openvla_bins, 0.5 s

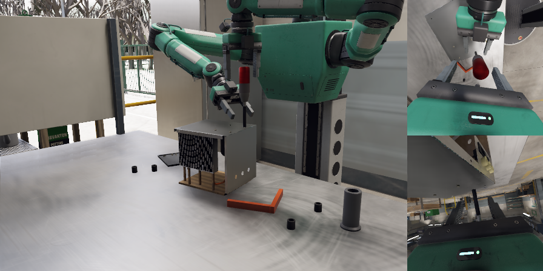R 119 -70 1159, 39 68 -62, 89 -13 43, 60. L 118 -188 1118, 3 97 24, 92 -12 36, 86. Camera 438, -3 -97 -24

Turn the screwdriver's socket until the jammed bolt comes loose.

134 129 116 126 188 140 56 128 128 128 128 128 128 200
